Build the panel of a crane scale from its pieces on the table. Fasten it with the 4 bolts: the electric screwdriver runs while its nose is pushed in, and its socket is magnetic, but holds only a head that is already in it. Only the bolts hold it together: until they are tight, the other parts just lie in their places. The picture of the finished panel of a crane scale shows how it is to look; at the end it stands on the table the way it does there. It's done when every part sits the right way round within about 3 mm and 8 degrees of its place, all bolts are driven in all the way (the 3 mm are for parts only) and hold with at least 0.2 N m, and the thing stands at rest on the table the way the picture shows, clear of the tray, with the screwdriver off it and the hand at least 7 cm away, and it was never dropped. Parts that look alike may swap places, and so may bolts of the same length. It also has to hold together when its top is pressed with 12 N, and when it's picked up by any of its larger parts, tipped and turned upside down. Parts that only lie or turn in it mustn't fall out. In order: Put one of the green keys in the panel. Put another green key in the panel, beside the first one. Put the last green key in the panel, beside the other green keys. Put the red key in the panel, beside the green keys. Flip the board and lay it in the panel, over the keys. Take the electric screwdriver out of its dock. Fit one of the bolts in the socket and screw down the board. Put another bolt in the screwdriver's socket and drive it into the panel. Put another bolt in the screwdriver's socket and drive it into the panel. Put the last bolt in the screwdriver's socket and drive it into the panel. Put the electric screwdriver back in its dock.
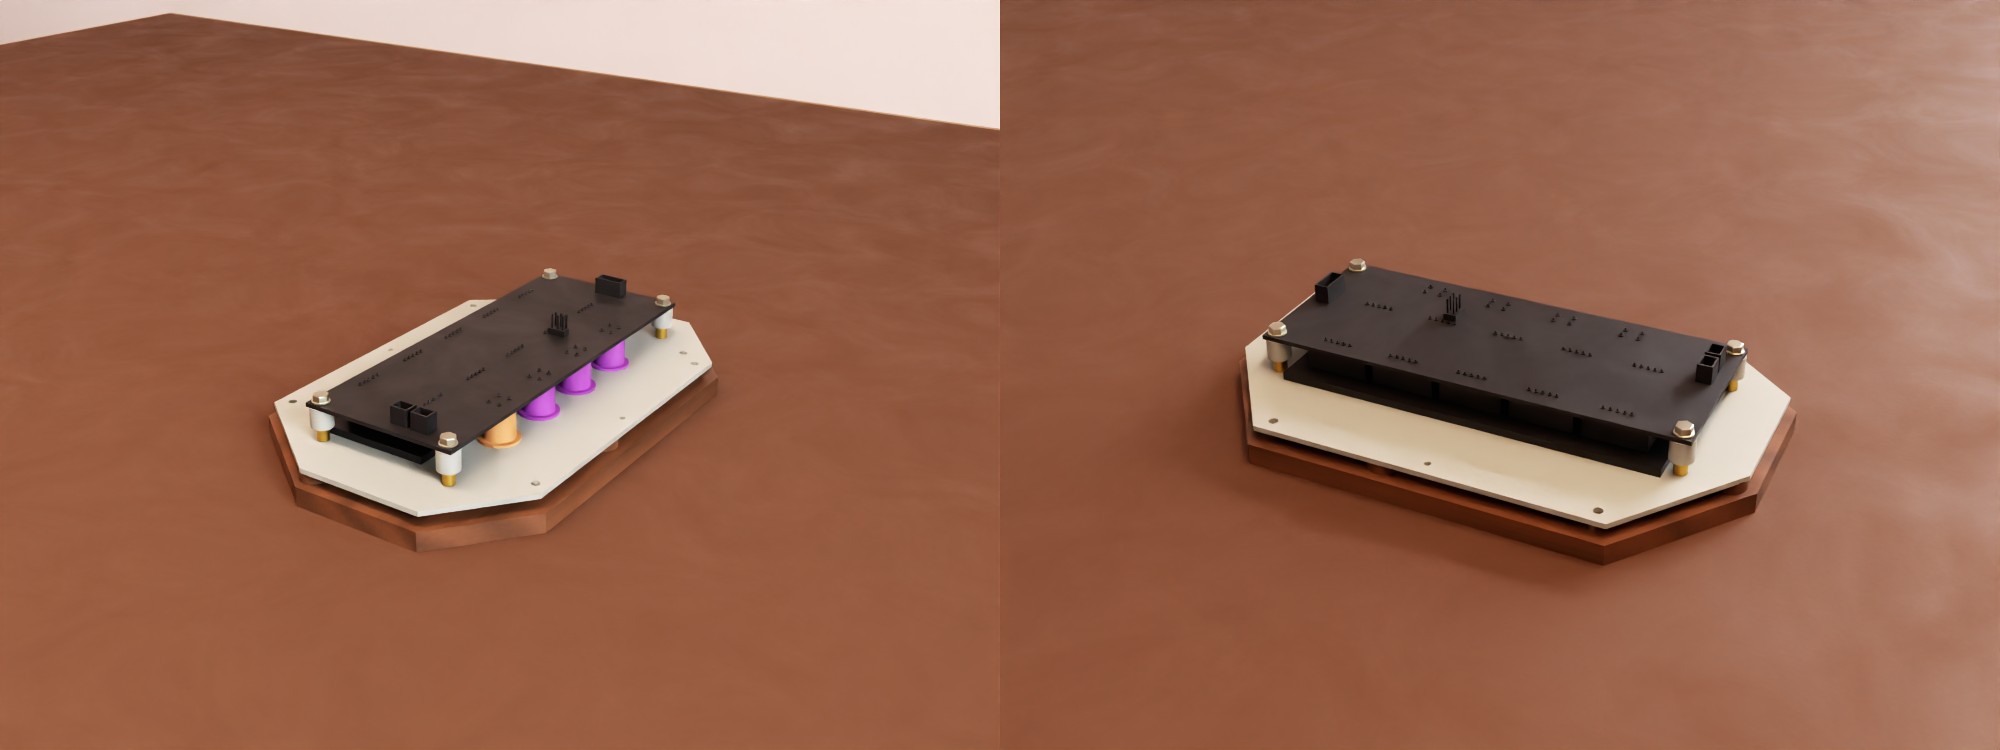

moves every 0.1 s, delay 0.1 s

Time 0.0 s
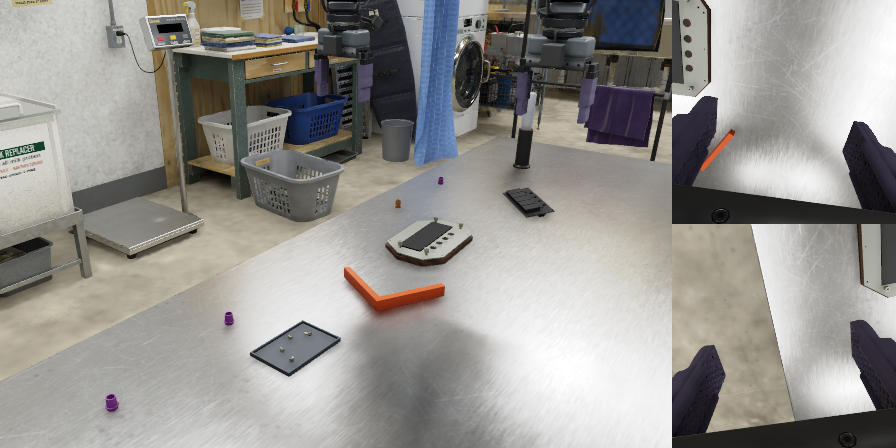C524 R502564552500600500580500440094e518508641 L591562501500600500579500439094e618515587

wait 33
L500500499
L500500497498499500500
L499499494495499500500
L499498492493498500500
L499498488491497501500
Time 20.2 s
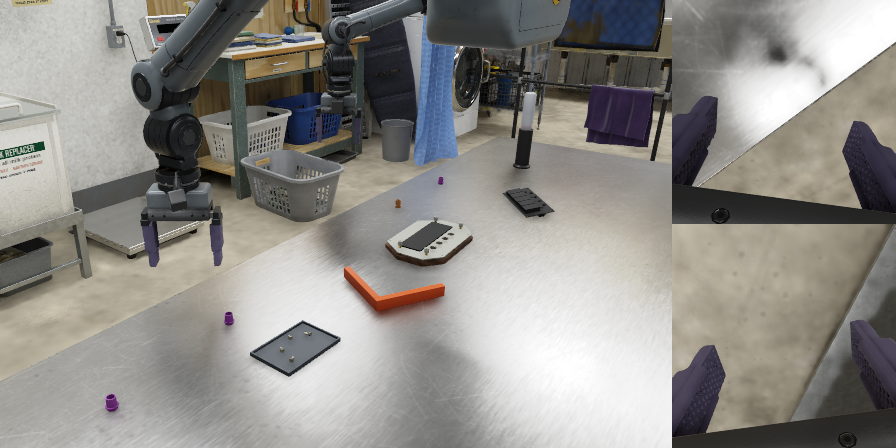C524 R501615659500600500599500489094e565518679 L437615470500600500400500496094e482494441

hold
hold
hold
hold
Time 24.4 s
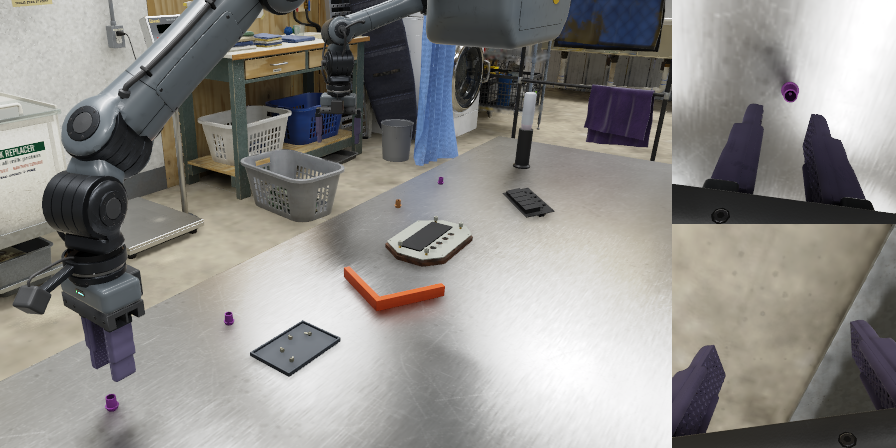C524 R501615658500600500599500489094e565518679 L430619401501600499421501561032e478503444

hold
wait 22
L499505500
L497517501
L497525503501500500500
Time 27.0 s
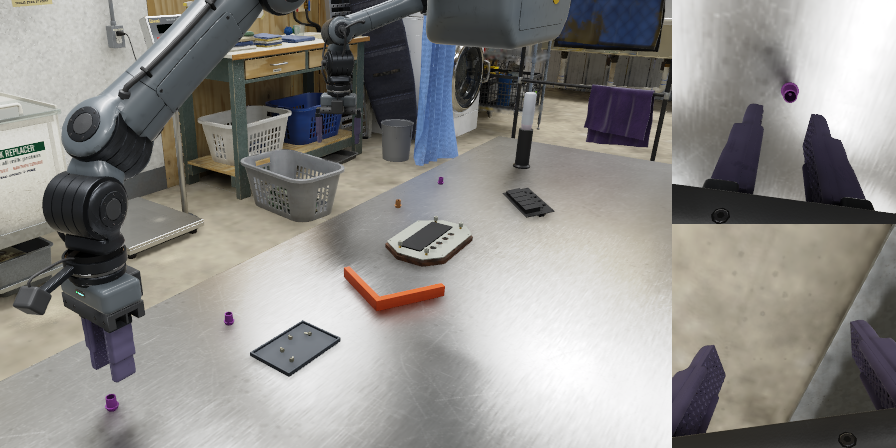C524 R501615658500600500599500489094e565518679 L430621401500600499421501561032e478506445

L498526503
L499519500
L499509499
L500502499
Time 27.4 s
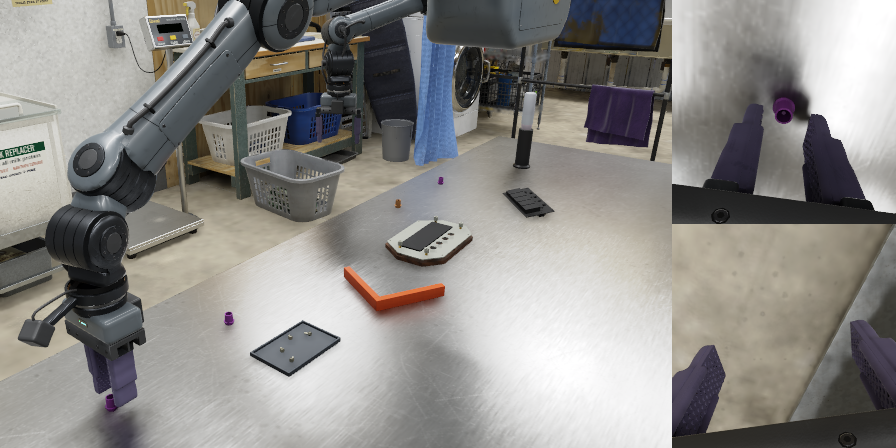C524 R501615658500600500599500489094e565518679 L429631402501600500421500561032e477516448

hold
L500500500500500500468
hold
hold
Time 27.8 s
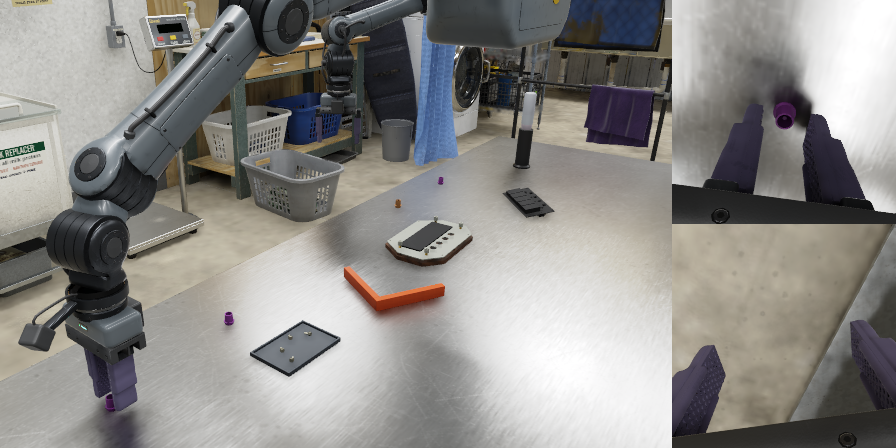C524 R501615658500600500599500489094e565518679 L429631401501600500421500561032e477516448

hold
hold
hold
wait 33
L500498500
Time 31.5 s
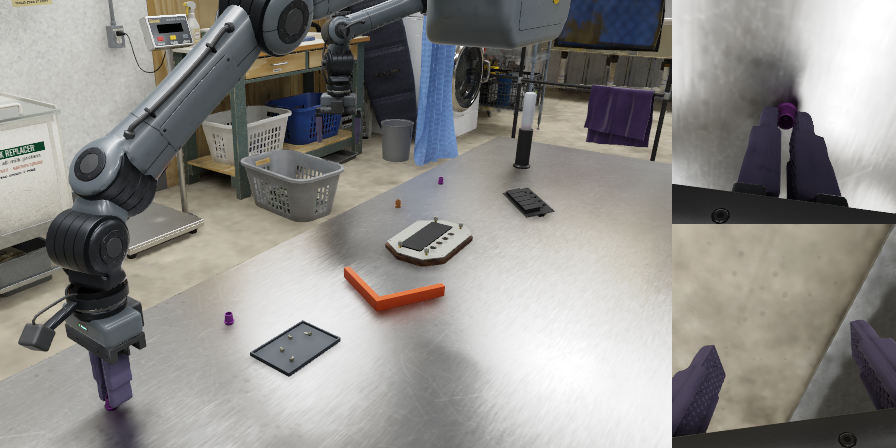C524 R501615658500600500599500489094e565518679 L429631401501600500421500561012e477516448

L500488501
L501476503500499500500
L505470514500497500500
L510471528500496500500
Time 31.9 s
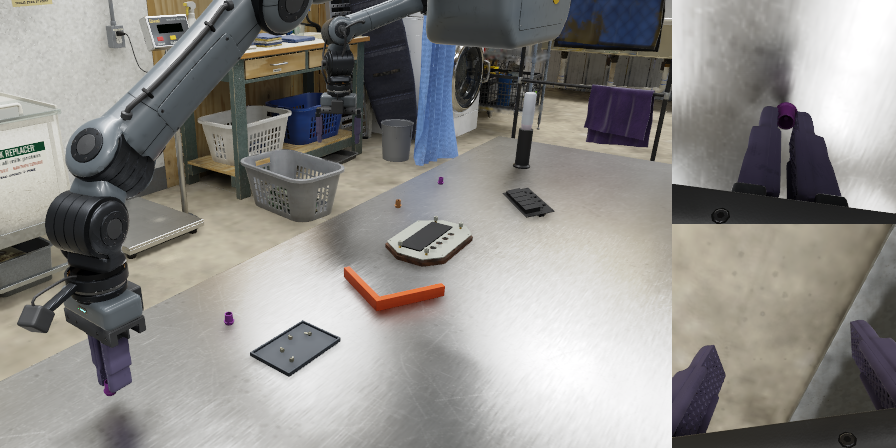C524 R501615658500600500599500489094e565518679 L430622404500600500419500559012e478503444

L516478538500496500500
L519486543500496500500e516466490
L518491544500496499500
L517494544501496499500
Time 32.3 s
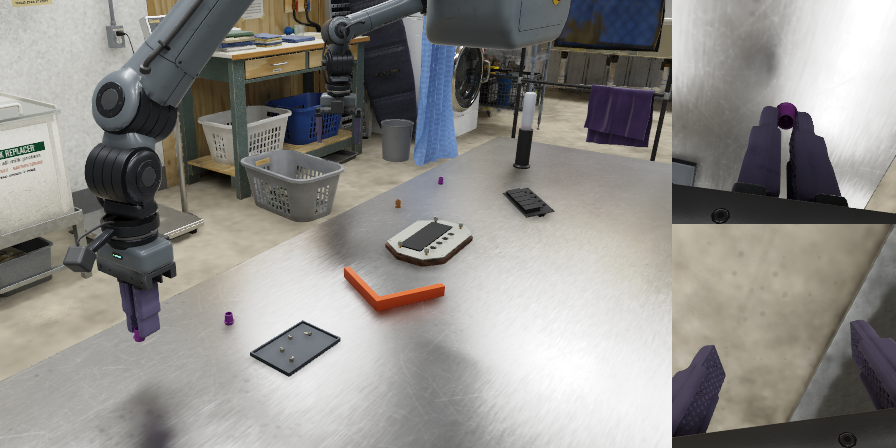C524 R501615658500600500599500489094e565518679 L437615422500600499416501554012e485487440

L515494542501496500500
L513494540500497500500
L511494530
L508495521501499500500
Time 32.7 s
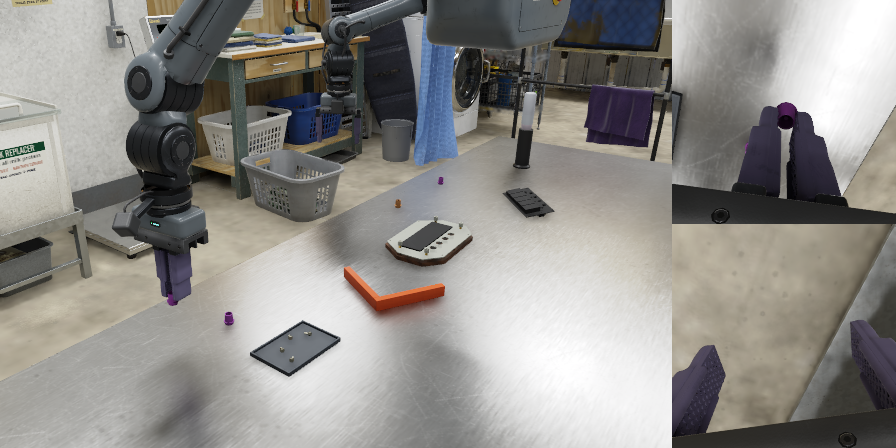C524 R501615659500600500599500489094e565518679 L443612440500600499414500550012e488481439

L505497511
hold
hold
hold
hold
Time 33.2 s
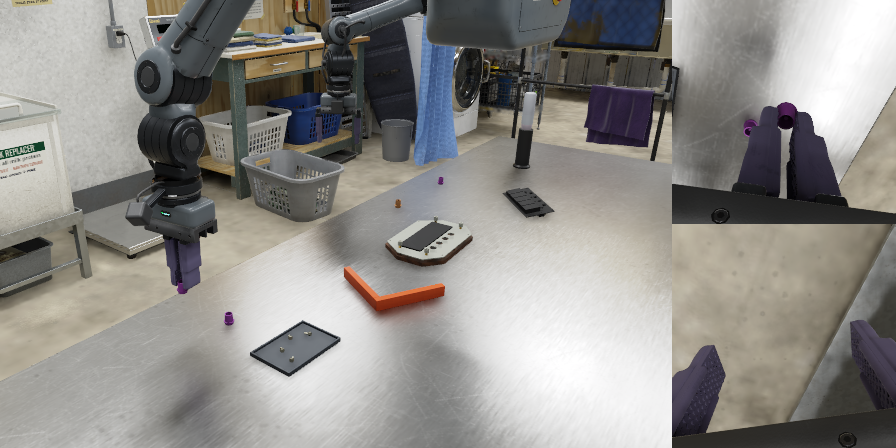C524 R501615658500600500599500489094e565518679 L444611442500600499413500550012e488480439

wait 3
B498499499
B491497496
B481494490
B470490485
B460487480
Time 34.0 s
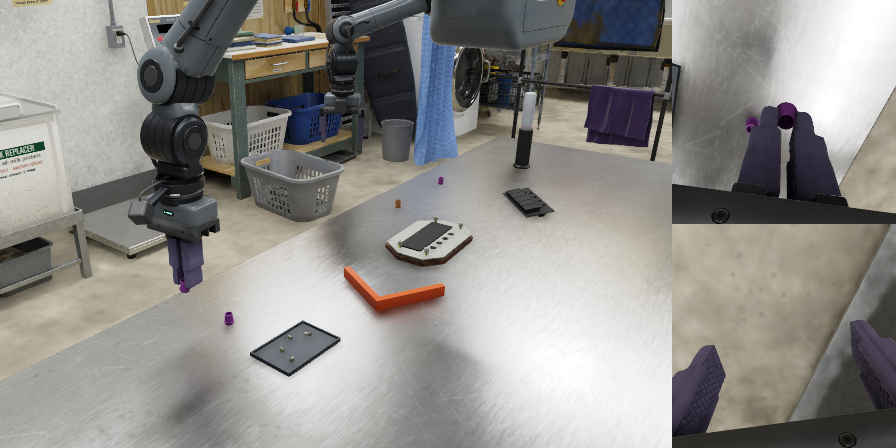C524 R511615658500600500599500487094e576518676 L448611443500600499415500552012e493480438

B452485476
B445483473
B441482471
B439481469
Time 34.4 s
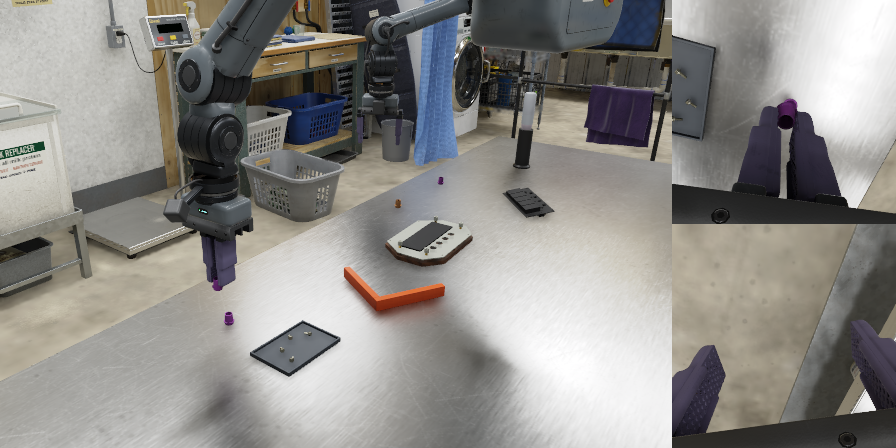C524 R543615654500600500598500479094e609518667 L463611445500600499419500559012e507480437

B439481469
B440481470
B444482472
B449484475
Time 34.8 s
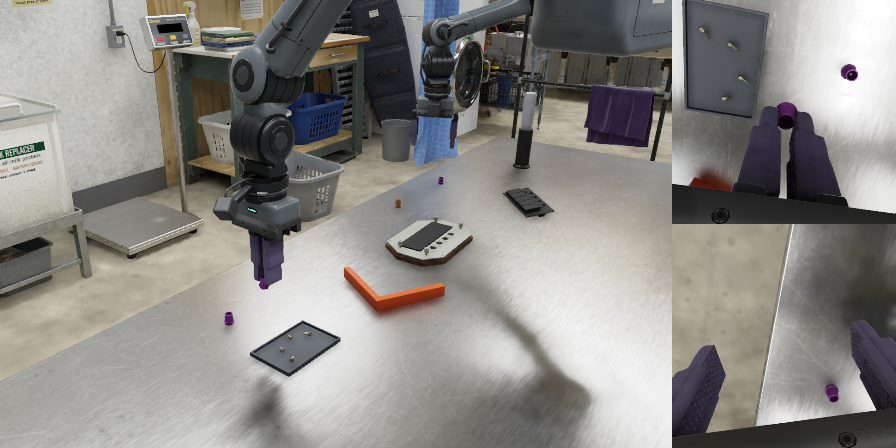C524 R575615647500600500596500471094e646518654 L478611446500600499424500566012e522480434

B456487478
B465489482
B475492487
B485495492
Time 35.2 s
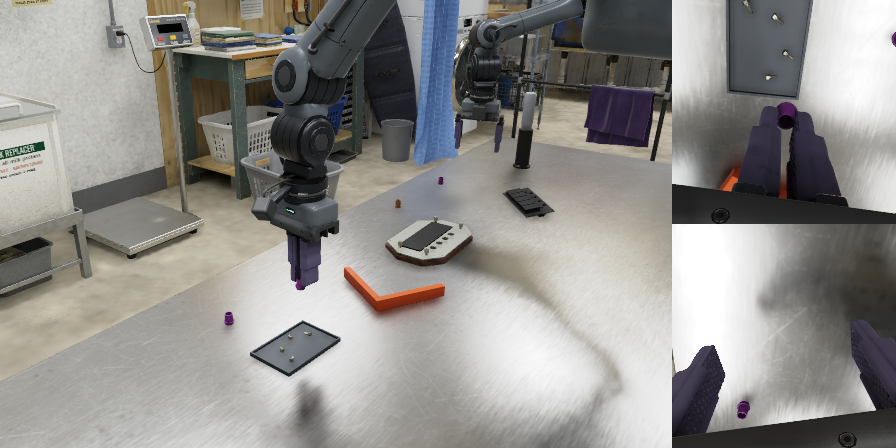C524 R600615640500600500593500464094e667518644 L490611445500600499429500570012e532480431

hold
hold
L498499501
hold
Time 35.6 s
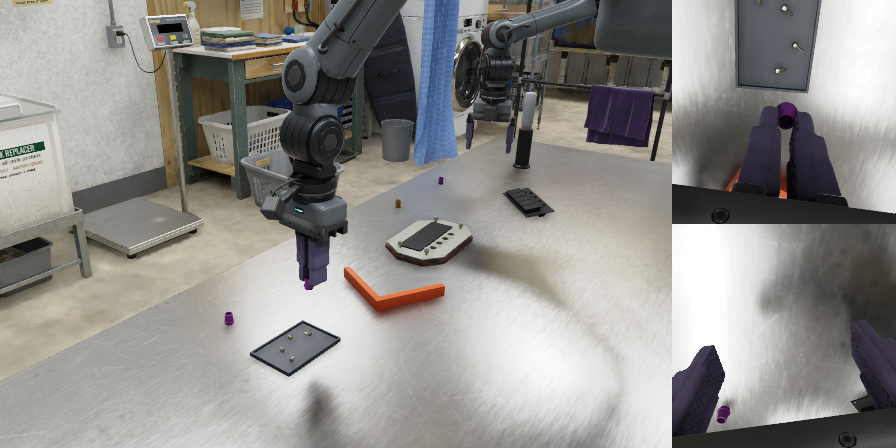C524 R601615640500600500593500464094e669518643 L490611446500600500429500571012e532480431

hold
hold
hold
hold
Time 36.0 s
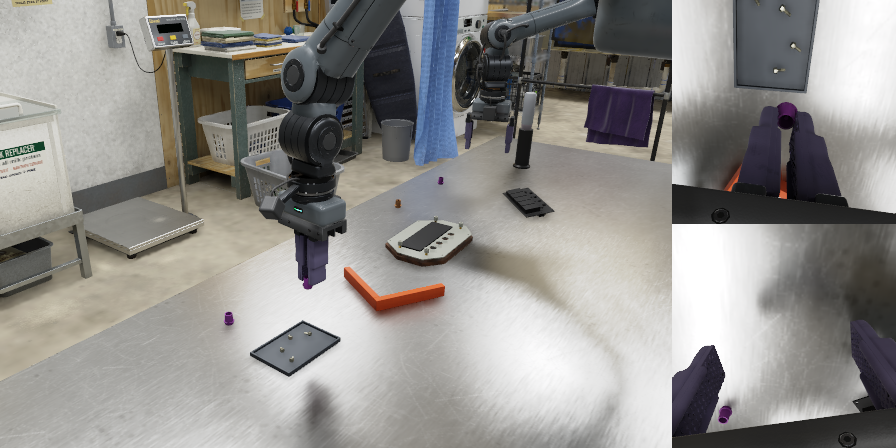C524 R602615640500600500593500464094e669518643 L490611445500600500429500571012e532480431

hold
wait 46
L501500501
L507500509
L516501519500499500500
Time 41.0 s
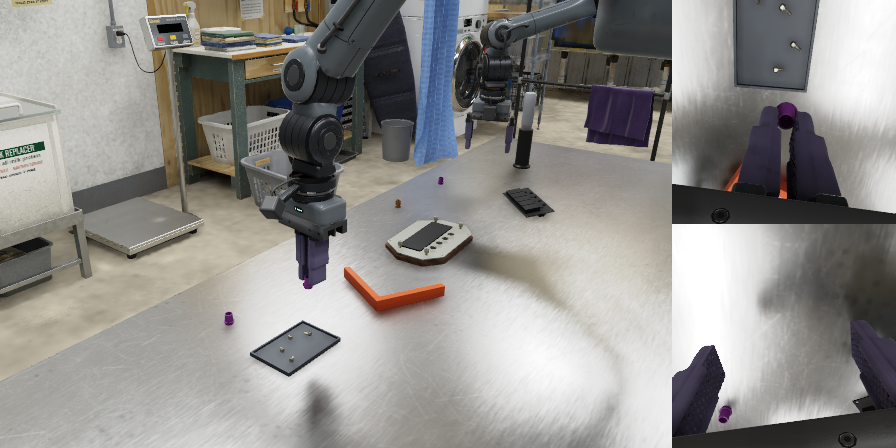C524 R602615640500600500593500464094e669518643 L491611447500600500429500571012e532480431

L524501529
L529500536500498500500
L532499539
L533499539500498499500
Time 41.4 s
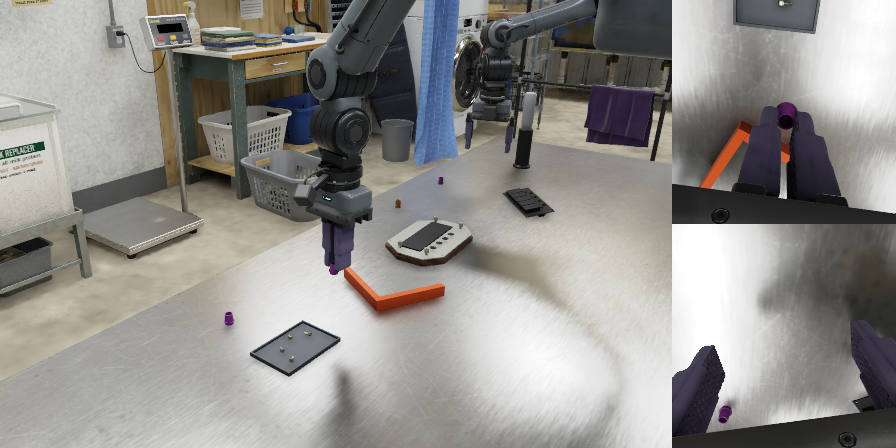C524 R602615640500600500593500464094e669518643 L505611464499600499428500569012e532480431

L533499539
L533499539501498499500
L532498539500497499500
L532498539500497500500
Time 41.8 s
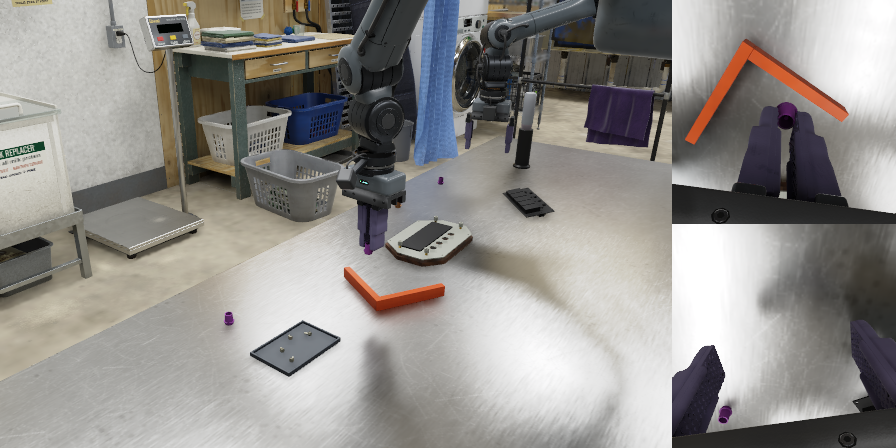C524 R602615640500600500593500464094e669518643 L518610479500600500425501566012e530484433

L533498539500498500500
L534499539500498499500
L533500539500497499500
L533501540500497500500
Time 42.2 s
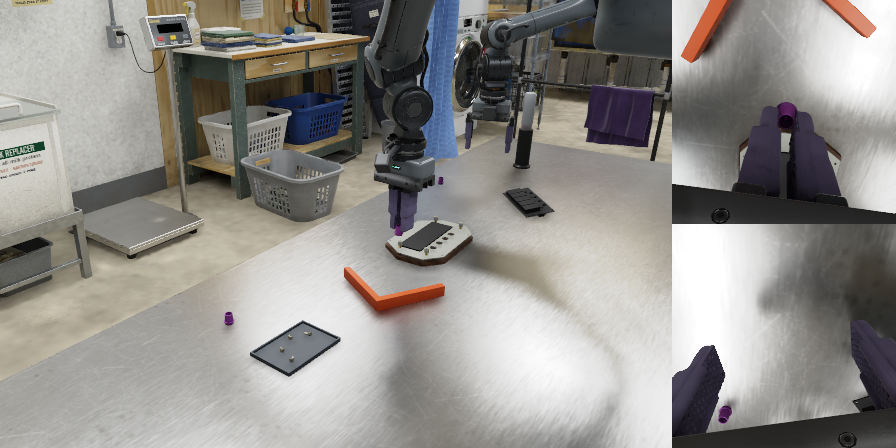C524 R602615640500600500593500464094e669518643 L532610497501600500423501564012e524496438

L533503540500497500500
L534505540500497499500
L532509538500497499500e488546539
L529513535500497500500
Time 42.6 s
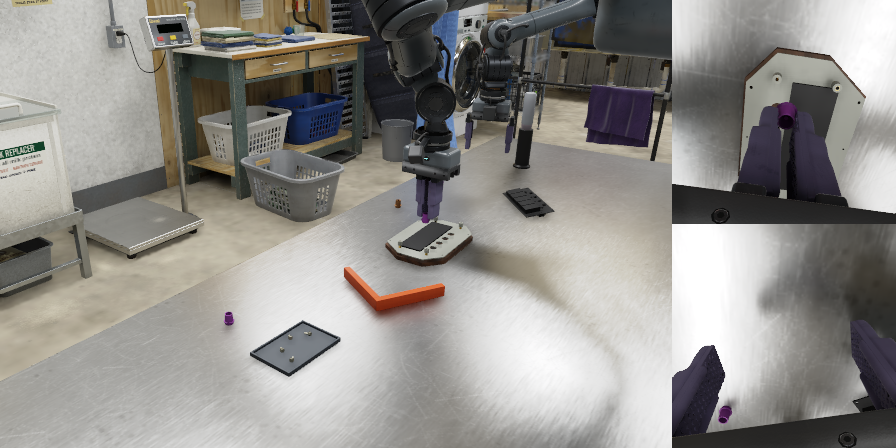C524 R602615640500600500593500464094e669518643 L548613516501600500420501560012e518516452

L520518524500497500500
L511522512
L504516504500499500500
L500506502
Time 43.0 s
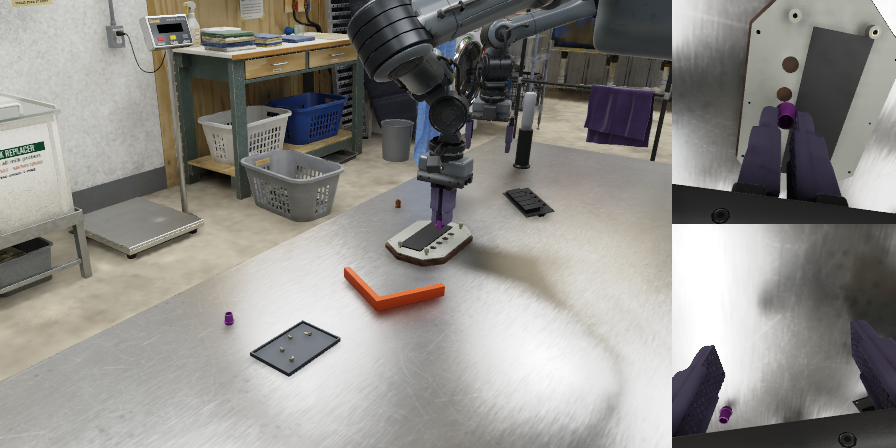C524 R602615640500600500593500464094e669518643 L552620522501600500418501557012e517527461

hold
hold
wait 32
L500501500
L501505499
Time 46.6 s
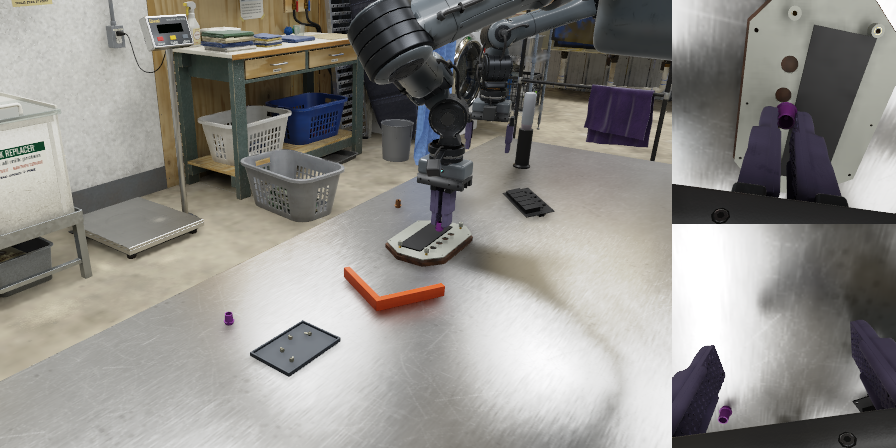C524 R602615640500600500593500464094e669518643 L552621522501600500418501557012e517527461

L501511497
L501512498
L501510499
L500506500
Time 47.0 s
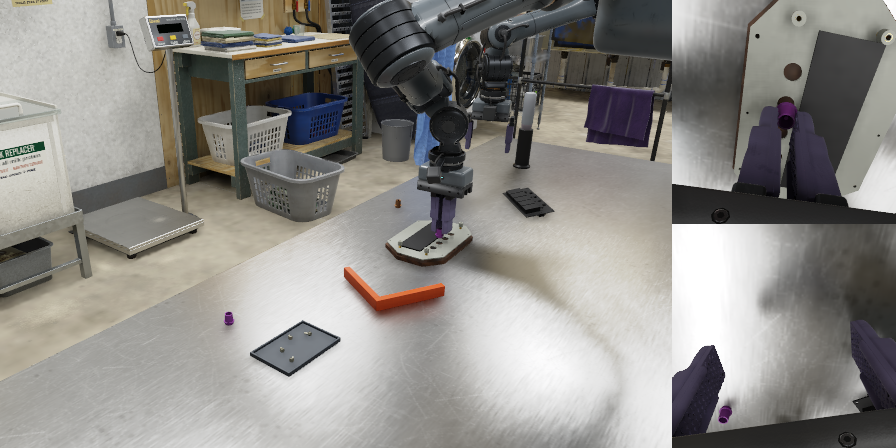C524 R602615640500600500593500464094e669518643 L552625521501600500418501557012e518528461

L500503500
hold
hold
L500500501
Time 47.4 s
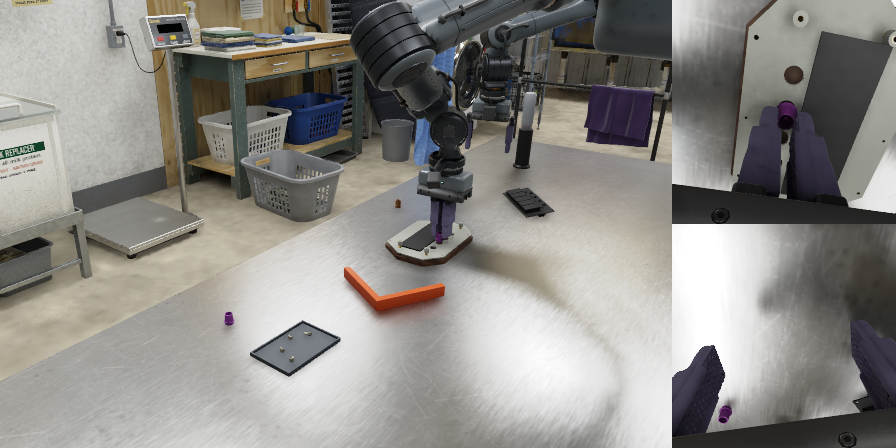C524 R602615640500600500593500464094e669518643 L552626521501600500418501557012e518529461

hold
L500500500
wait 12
L500501500
L500502500
L500502500
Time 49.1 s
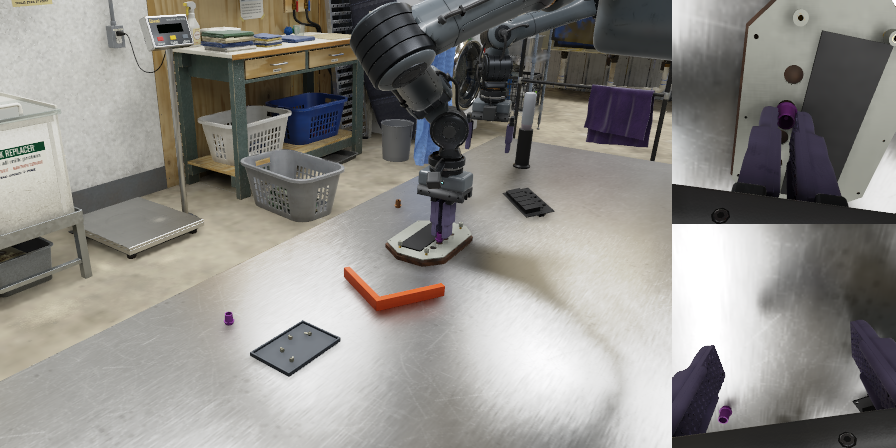C524 R602615640500600500593500464094e669518643 L552626521501600500418501557012e518529461

L499502500
hold
L500501501
L501501501
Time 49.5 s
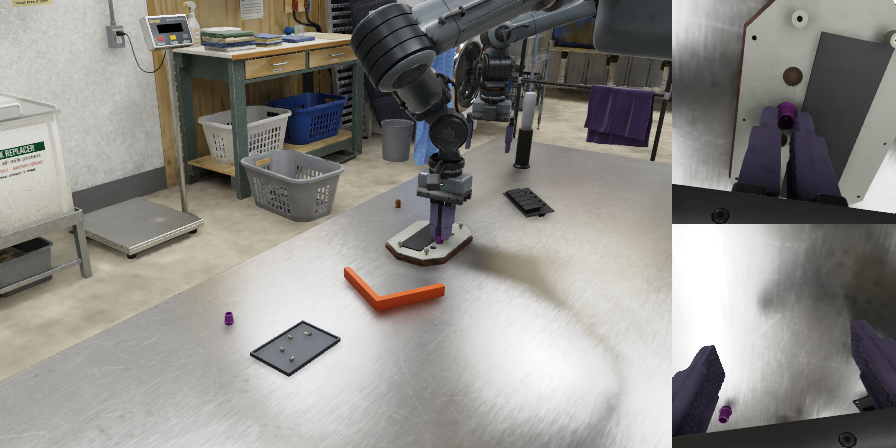C524 R602615640500600500593500464094e669518643 L552627521501600500418501557012e518529461

L501502500
L500503499
hold
L499501499
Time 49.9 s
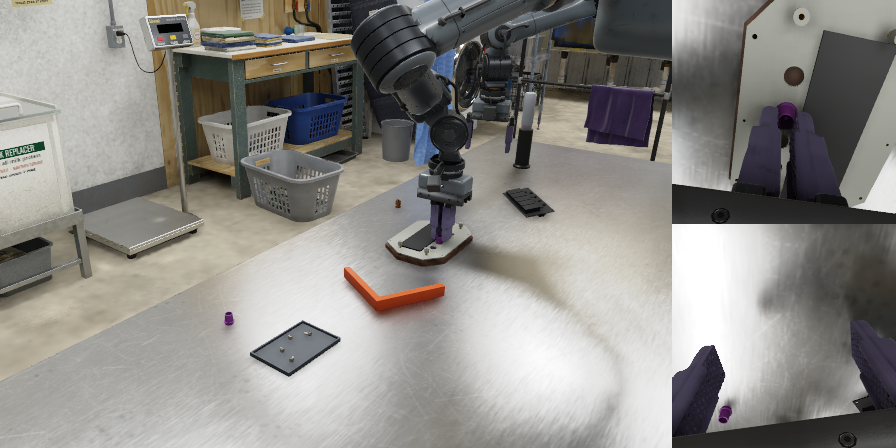C524 R602615640500600500593500464094e669518643 L552628522501600500418501557012e519530461

hold
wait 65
L500501499500500500514
L500501499500500500505
hold
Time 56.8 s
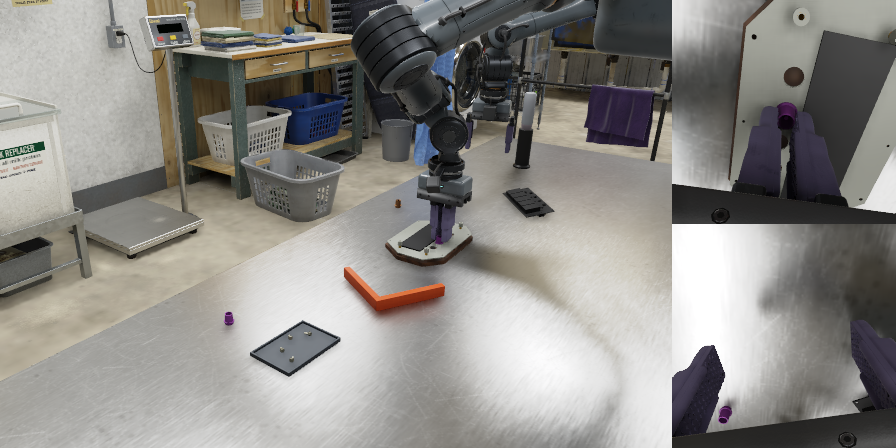C524 R602615640500600500593500464094e669518643 L552628521501600501418501557012e519529461

hold
L500500500
hold
R504495501 L500494502500501500500
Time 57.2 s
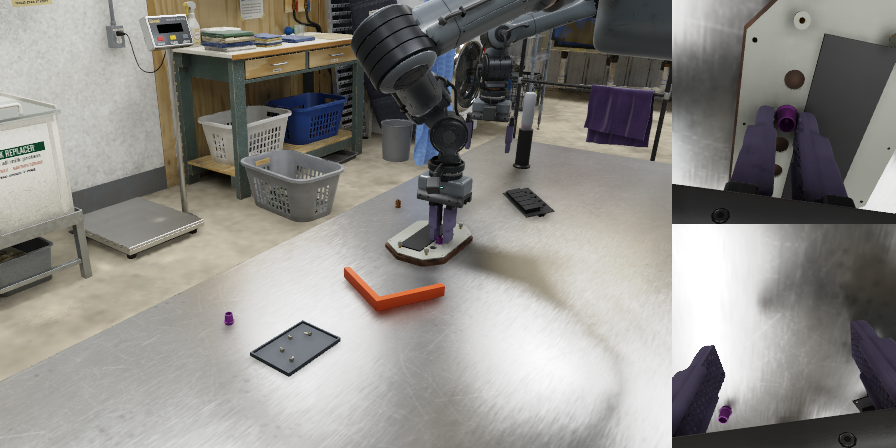C524 R602615640500600500593500464094e669518643 L552628521501600500418501557017e519529461

R511485501500499500500 L500482503500502500500
R519475503500498500500e520480508 L502474511500506500515
R527470504500498500500e526468510 L505473526500512500500
R534469505500497500500e531464509 L508476541500515500500e490505548
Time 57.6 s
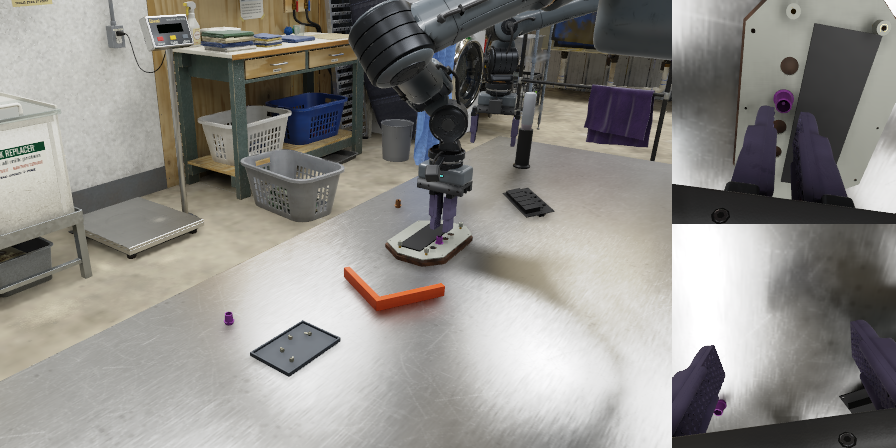C524 R608607640500600501594500466094e677510646 L553620524501600500422501563017e517529466

R540470506500495499500e537467507 L510481548500515501500e488499563
R543475506499494499500 L509485550500515501500e491493566
R545484505499494500500 L509489550499514500500e496487565
R546495505500493500500 L510492549499514500500e500482563
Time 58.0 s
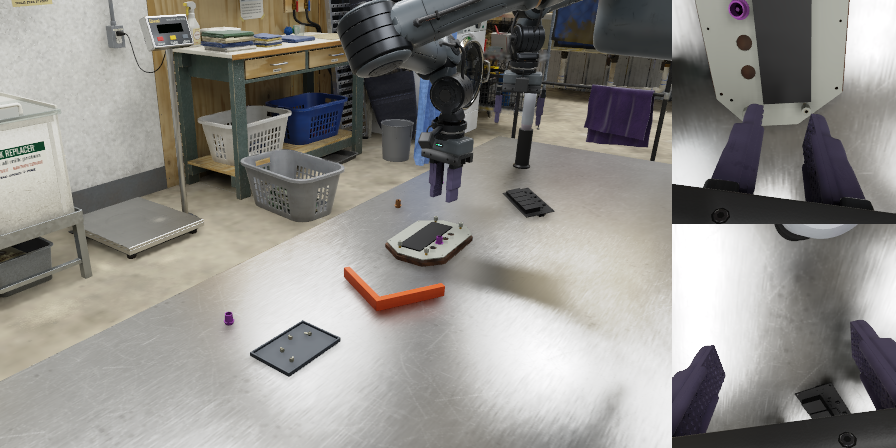C524 R628595643500600500597500474094e696499648 L557612548501600500441500581032e513526493

R547506506500493499500 L510494550500514500500e503478561
R545516506500494499500 L509497550500513500500e507475559
R541524505500495500500 L508499551500513500500e513473557
R537529504500495500500 L508500551500513500500e518477552
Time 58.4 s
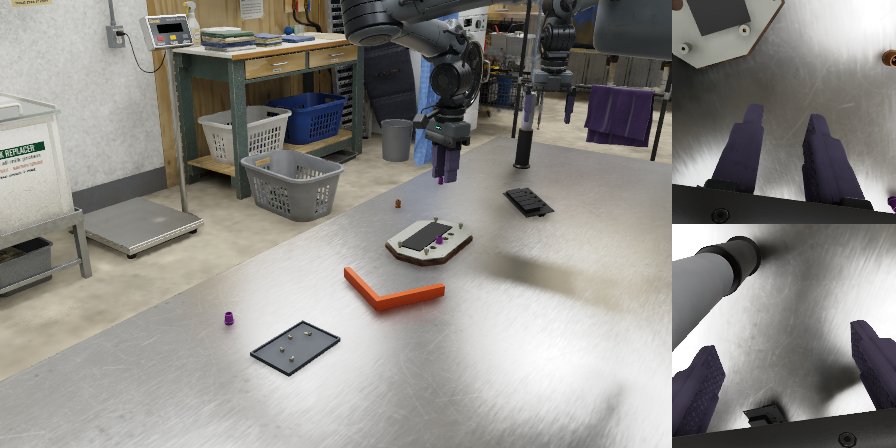C524 R645599646500600501598500482094e714501645 L560610568500600499456501590032e516515520

R533531504500496500500 L509501550501513501500
R528529503 L511502549501513500500
R521523502500499500500 L512503549500514500500
R512514502 L511505550500514500500
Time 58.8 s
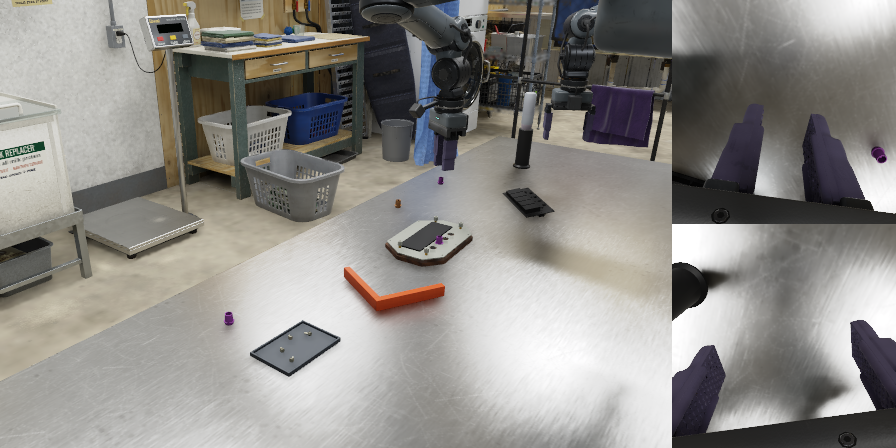C524 R660614647501600500599499488094e722505642 L565611593500600499479501598032e526513539

R505506502 L509507551501514500500
L508511548501514501500
L509516545500515501500
L509520537500514500500
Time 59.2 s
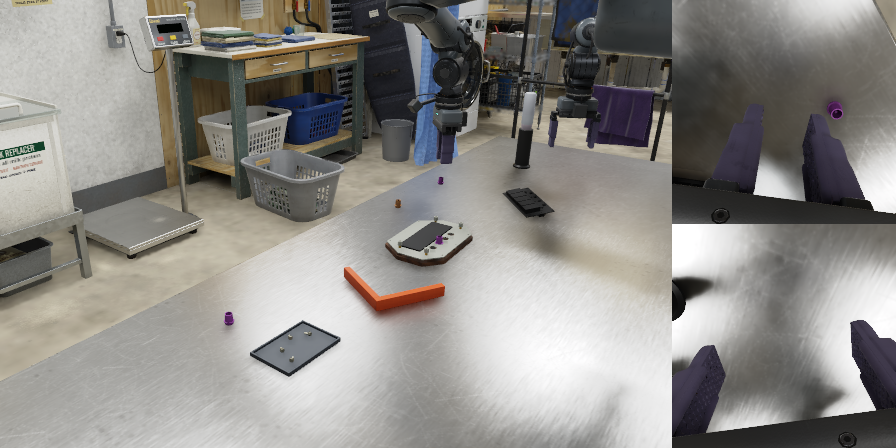C524 R661615648500600500599500488094e723506641 L568615612500600499498501600032e543515555

L505521524501511500500
L501517512501507501500
L499510504
hold
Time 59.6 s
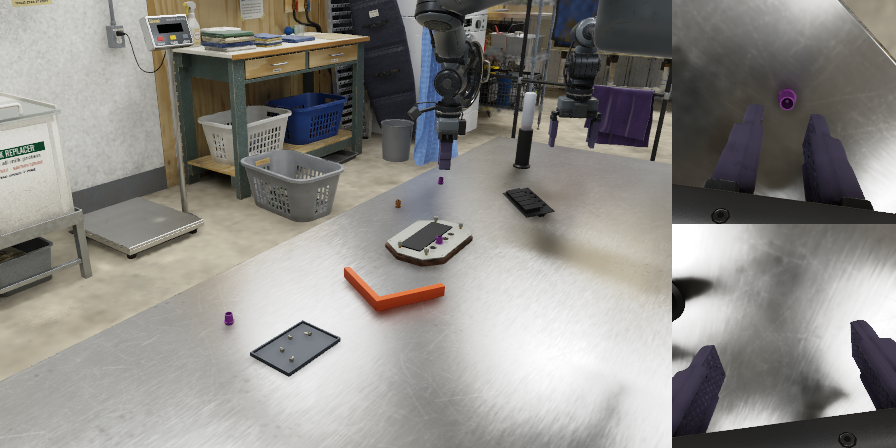C524 R661615648500600500599500488094e723506641 L570623622499600499512501599032e552519560

hold
L499500500500500500500
hold
hold
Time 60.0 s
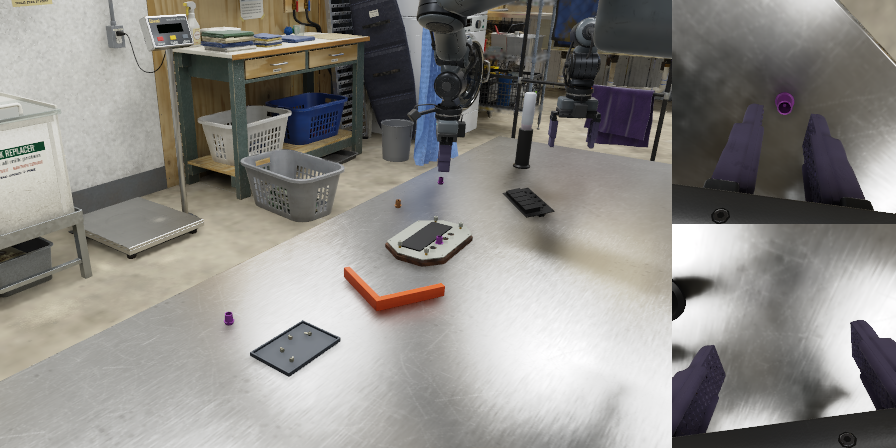C524 R661615648500600500599500488094e723506641 L569623622499600499512501599032e552519560

hold
L500500500
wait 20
L501502500
L502509500
L504517500
L504518500
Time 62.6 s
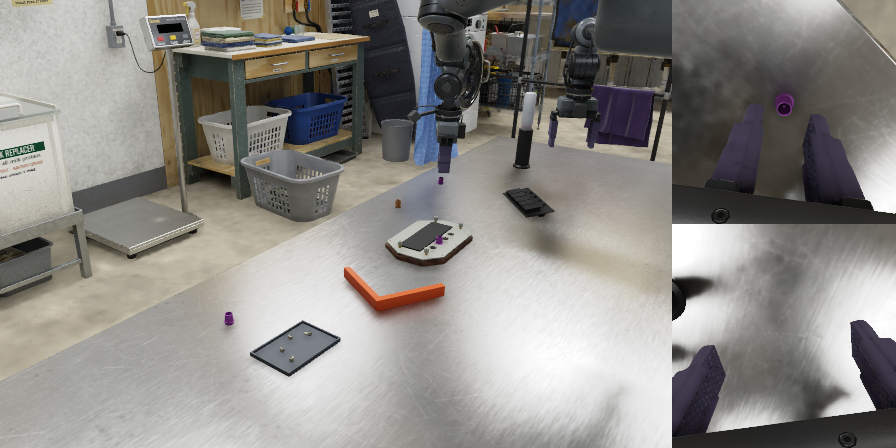C524 R661615648500600500599500488094e723506641 L570626622499600499512501599032e554521560

L501515500
L499508500
hold
hold
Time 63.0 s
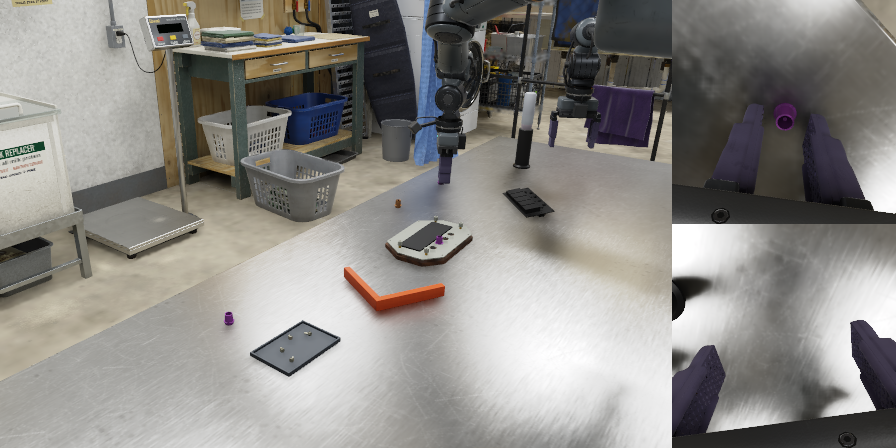C524 R661615648500600500599500488094e723506641 L570631622499600499512501599032e557524561

L500500500501500499468
hold
L499500500500500500500
hold
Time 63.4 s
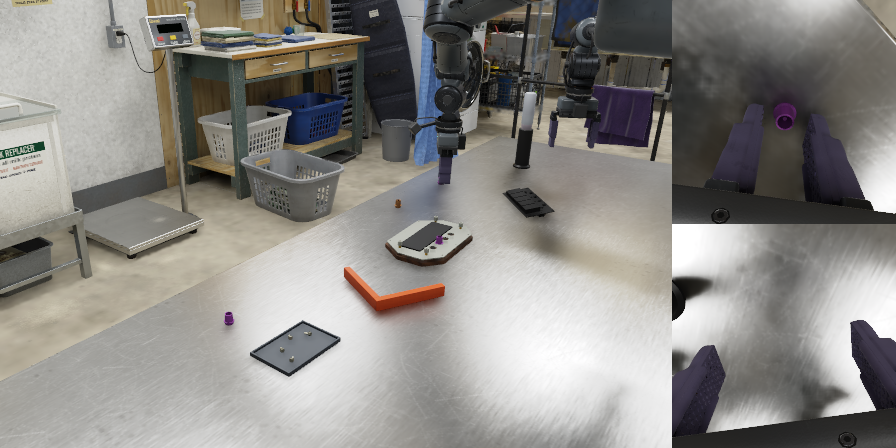C524 R661615648500600500599500488094e723506641 L570631622500600500512500599028e556524560

hold
hold
hold
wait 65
L500496499
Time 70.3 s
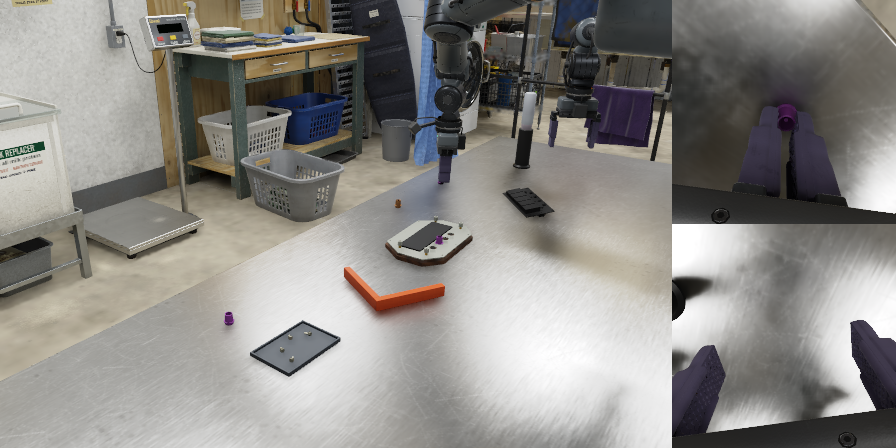C524 R661615648500600500599500488094e723506641 L570631622500600500512500599012e556524560

L500484498500498500500e489487500
L498474492500495500500
L495471477499489500500
L492474463499485500500
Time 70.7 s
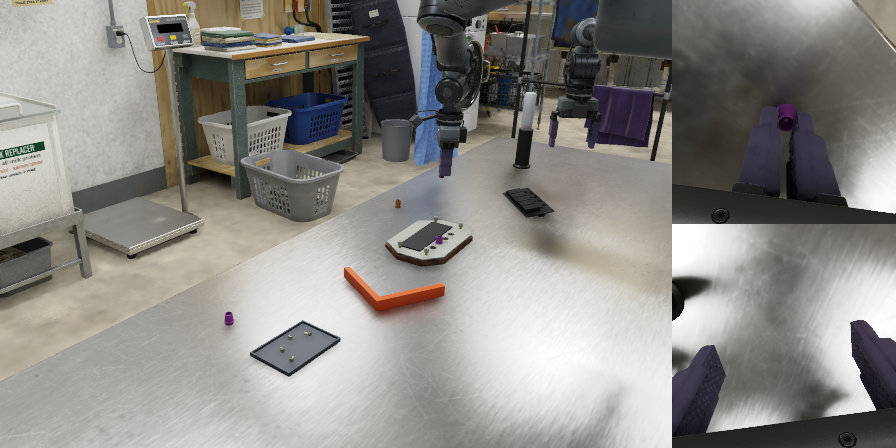C524 R661615648500600500599500488094e723506641 L570621617499600500503500600012e546517557

L492480456500484500500
L492485452500485499500
L492490450499485499500
L492494448499485500500e470498465
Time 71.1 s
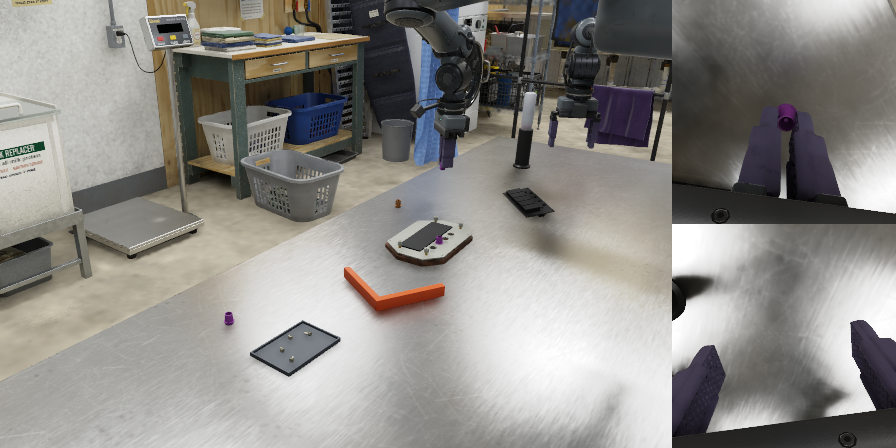C524 R661615648500600500599500488094e723506641 L566614597500600500480500598012e528515541

L492497448499486500500
R500500500 L492497449499486500500
L492498449499486500500
L492499449500486500500
